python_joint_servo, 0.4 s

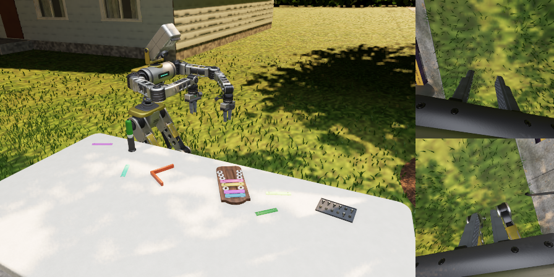R joints 86 24 -85 109 -92 96 93, 378 -46 134, 1 -3 -100, -14 -99 3, 22. L joints 86 18 -96 62 -88 80 36, 555 102 59, -1 -3 -100, 13 99 -3, 40. Torso joints 342. Base. Camera 1471 -1604 835, -48 76 -43, 85 53 -2
right.servo_j([1.509, 0.416, -1.479, 1.899, -1.613, 1.680, 1.617])
right.gripper.move(0.022)
left.servo_j([1.495, 0.309, -1.680, 1.079, -1.543, 1.400, 0.636])
left.gripper.move(0.040)
torso.move(0.342)
base.move(0.000, 0.000, 0.000)

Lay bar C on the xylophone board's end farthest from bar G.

right.servo_j([1.508, 0.441, -1.480, 1.918, -1.612, 1.685, 1.636])
left.servo_j([1.493, 0.272, -1.679, 1.049, -1.547, 1.397, 0.622])
base.move(-0.105, 0.012, -0.230)
